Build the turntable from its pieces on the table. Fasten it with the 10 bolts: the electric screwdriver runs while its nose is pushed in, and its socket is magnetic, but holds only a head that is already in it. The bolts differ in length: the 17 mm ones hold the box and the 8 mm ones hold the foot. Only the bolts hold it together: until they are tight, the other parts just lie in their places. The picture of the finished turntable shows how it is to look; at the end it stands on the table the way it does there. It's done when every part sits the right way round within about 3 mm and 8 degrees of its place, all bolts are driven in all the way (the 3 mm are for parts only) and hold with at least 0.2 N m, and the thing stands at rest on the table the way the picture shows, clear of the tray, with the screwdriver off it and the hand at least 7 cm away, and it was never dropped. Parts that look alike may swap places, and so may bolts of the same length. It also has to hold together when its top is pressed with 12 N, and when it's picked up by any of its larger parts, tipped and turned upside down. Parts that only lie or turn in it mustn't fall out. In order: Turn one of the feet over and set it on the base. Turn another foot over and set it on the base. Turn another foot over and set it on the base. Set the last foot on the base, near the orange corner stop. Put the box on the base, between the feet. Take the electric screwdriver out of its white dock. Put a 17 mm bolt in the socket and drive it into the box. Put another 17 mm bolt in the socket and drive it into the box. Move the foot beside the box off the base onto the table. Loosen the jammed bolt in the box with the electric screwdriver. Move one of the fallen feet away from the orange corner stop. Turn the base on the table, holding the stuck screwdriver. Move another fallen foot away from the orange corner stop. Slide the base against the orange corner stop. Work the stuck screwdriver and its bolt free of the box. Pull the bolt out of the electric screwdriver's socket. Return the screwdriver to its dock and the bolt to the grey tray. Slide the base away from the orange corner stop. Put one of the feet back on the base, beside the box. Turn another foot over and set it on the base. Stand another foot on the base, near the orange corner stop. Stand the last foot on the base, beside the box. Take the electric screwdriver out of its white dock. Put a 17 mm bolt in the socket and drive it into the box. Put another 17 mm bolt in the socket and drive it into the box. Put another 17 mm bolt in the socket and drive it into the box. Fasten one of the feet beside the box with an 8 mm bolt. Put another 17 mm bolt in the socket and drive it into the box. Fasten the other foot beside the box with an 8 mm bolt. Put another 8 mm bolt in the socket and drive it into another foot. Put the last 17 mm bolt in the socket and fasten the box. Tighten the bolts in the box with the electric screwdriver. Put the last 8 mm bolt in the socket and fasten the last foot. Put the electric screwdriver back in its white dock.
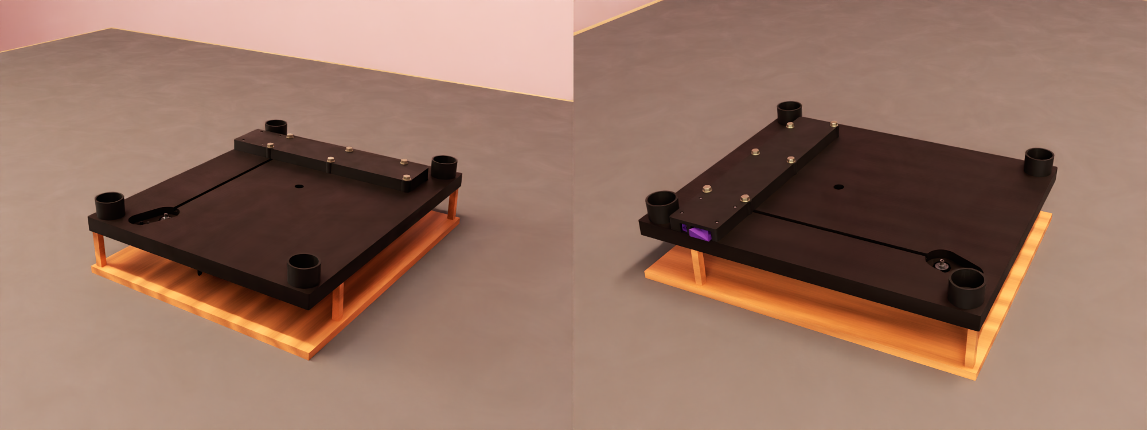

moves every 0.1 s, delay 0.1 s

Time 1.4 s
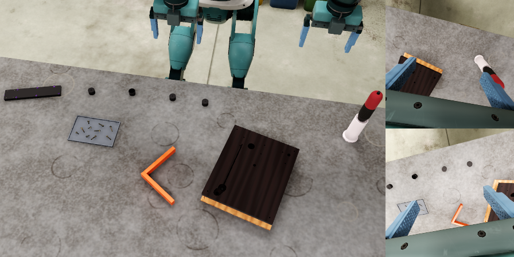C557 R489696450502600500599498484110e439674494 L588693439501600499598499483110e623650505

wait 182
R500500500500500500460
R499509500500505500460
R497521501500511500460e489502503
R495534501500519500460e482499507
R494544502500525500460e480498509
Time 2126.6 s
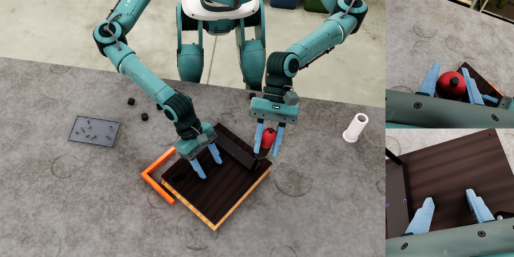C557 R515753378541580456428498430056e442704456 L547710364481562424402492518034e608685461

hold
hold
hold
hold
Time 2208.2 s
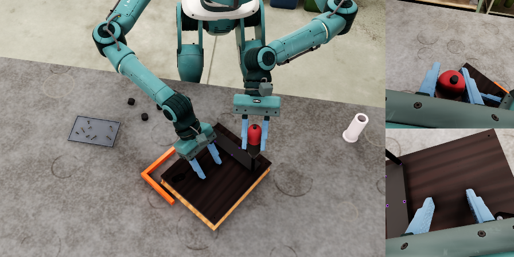C557 R515753378542579455428498430056e442704457 L539708367492558419402511518034e601684459

hold
hold
hold
hold
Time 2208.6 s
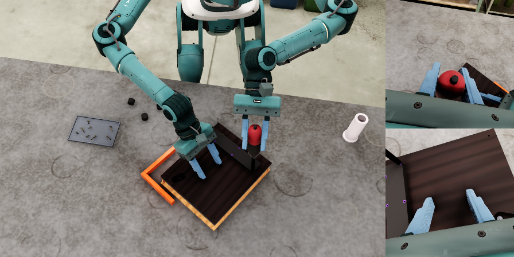C557 R515753378542579455428498430056e442704457 L540708367492558419402511518034e601684459

hold
hold
hold
hold
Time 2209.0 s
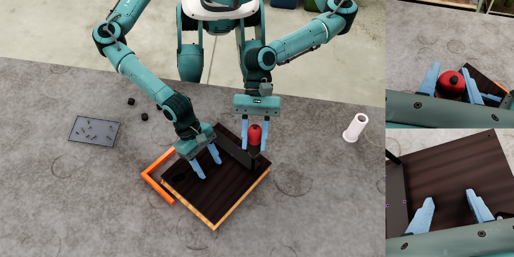C557 R515753378542579455428498430056e442704457 L539708367492558419402511518034e601684459

hold
R499514499 L499502497501500500500
L499502495502500501500
R499515499 L499502494502500501500
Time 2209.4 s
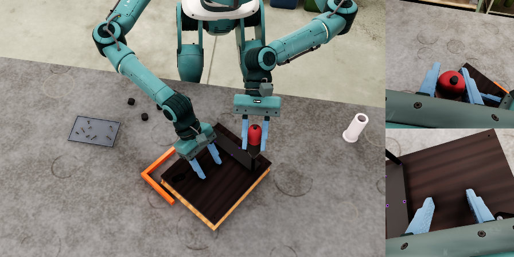C557 R515753378542579455428498430056e442704457 L539708366492559419402511518034e600684459

L498502494502500501500
R499516499 L498502492503500501500
L499502492503501501500
R500517499 L500502493502500502500
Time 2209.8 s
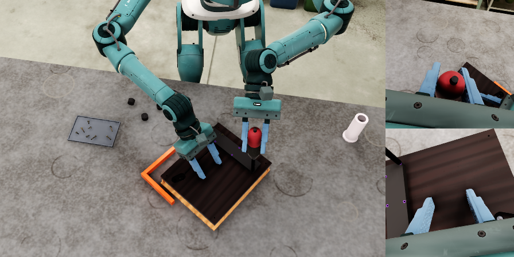C557 R515753378542579455428498430056e442704457 L539709365492562422402510518034e597684459

hold
L499502495
L500503495501500502500
L501503495
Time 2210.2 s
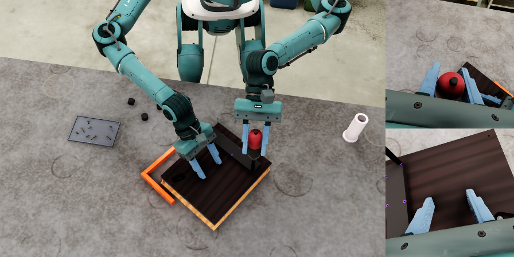C557 R515753378542579455428498430056e442704457 L540709363491563423402509518033e596684459

hold
L501503495
L501504495501500501500
hold
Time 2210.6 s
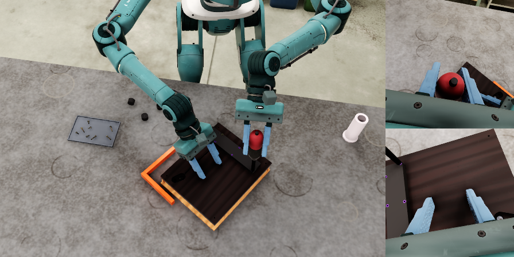C557 R515753378542579454428498430056e442704457 L540709363491564424402508519034e596684459

L501504495500500501500
L501504496501499501500
L502504496
L501504496500500501500
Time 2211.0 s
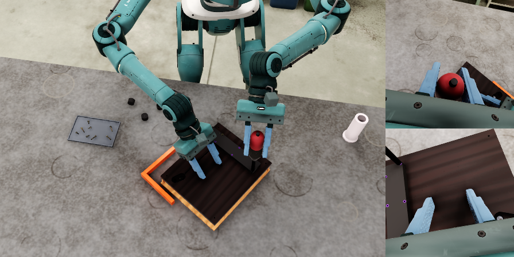C557 R515753378542579454428498430056e442704457 L540709362490565425402506518034e596684459

hold
hold
hold
hold
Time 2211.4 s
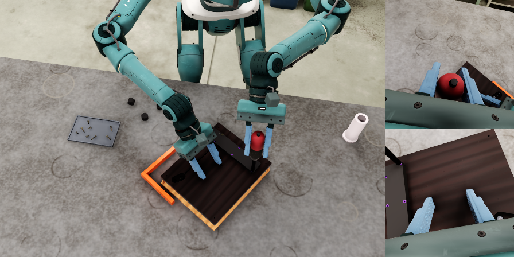C557 R515753378542579454428498430056e442704457 L541709362490566425402506519034e596684459

hold
hold
hold
hold
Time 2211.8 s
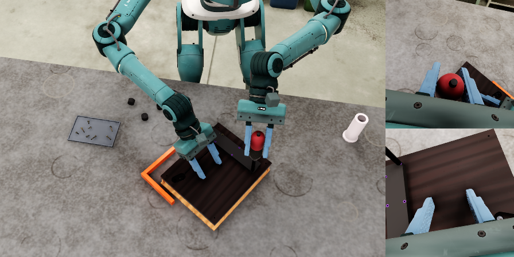C557 R515753378542579454428498430056e442704457 L541709362489565425402506519034e596684459

hold
hold
hold
hold
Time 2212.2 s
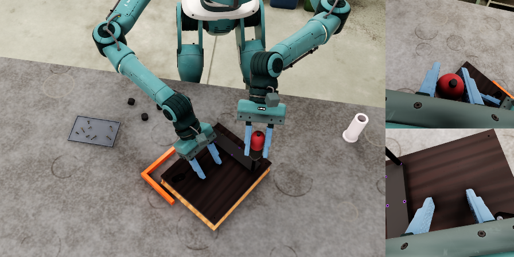C557 R515753378542579454428498430056e442704457 L541709362489565425402506519033e596684459

hold
hold
hold
hold
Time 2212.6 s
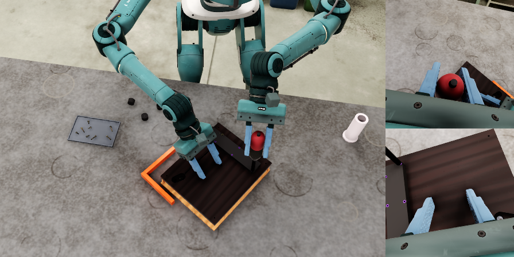C557 R515753378542579454428498430056e442704457 L541709362490565425402506519034e596684459

hold
hold
hold
hold
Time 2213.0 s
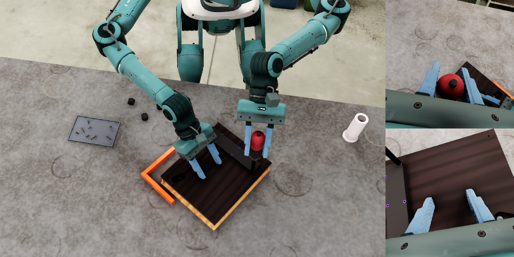C557 R515753378542579454428498430056e442704457 L541709362490566425402506519034e596684459

hold
L501504495500500501500
L503504494500500502500
L504503494
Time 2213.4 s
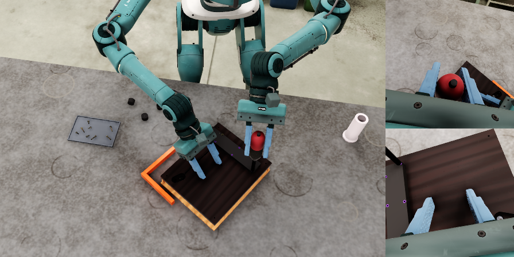C557 R515753378542579454428498430056e442704457 L541709362489566426402505519034e595684459

L506504494499499502500
L506504493500499503500
L506504493
L505504495499500501500
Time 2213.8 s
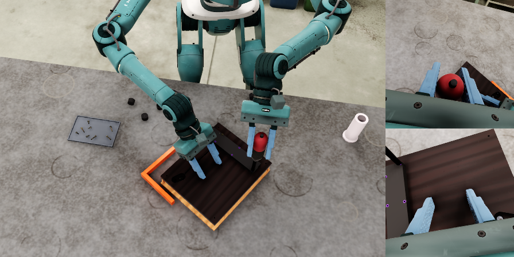C557 R515753378542579454428498430056e442704457 L543709361487567427402501518033e596684459

L505503496499500501500
hold
L504504496499499500500
L504504496499499501500
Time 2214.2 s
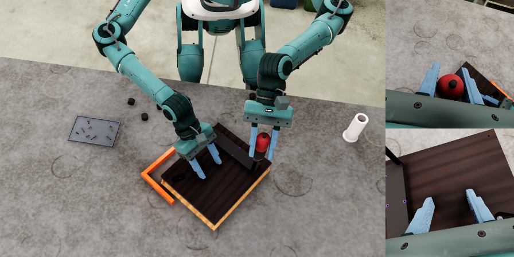C557 R515753378542579454428498430056e442704457 L543709361486567427402499519034e598684459

L504504496
L504504496
L504504496498500500500
L504504496
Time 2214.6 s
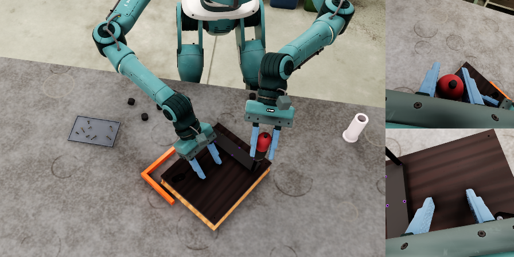C557 R515753378542579454428498430056e442704457 L544708361485567427402498518034e599685459

L505504496499500500500
hold
L505504495
hold
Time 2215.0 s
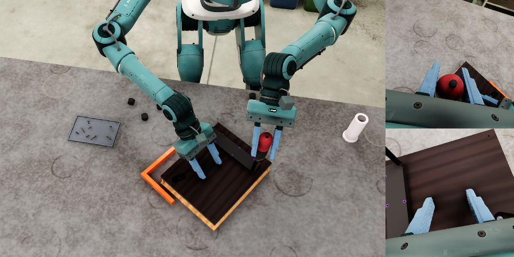C557 R515753378542579454428498430056e442704457 L545708361484567427402496518034e600685459

L504504496499500499500
hold
hold
hold
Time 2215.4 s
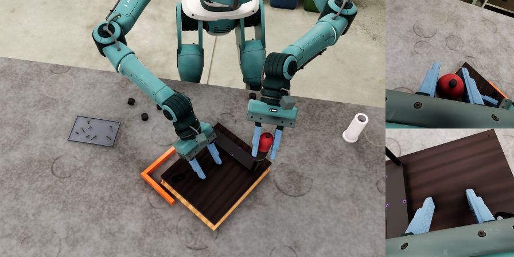C557 R515753378542579454428498430056e442704457 L545708361483566427402496518034e600685459

hold
hold
hold
hold
